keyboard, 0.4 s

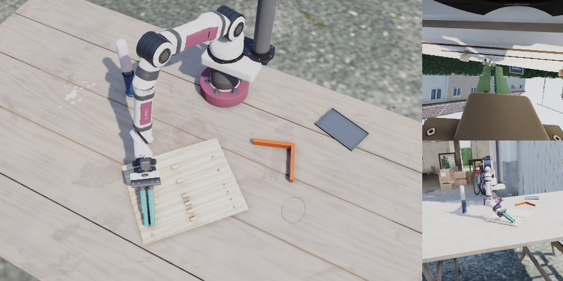R -169 1062 439, 12 40 -91, 99 2 14, 6. Camera 1091, 0 83 56, 100 0 0

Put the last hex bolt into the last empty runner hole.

> f2 x6
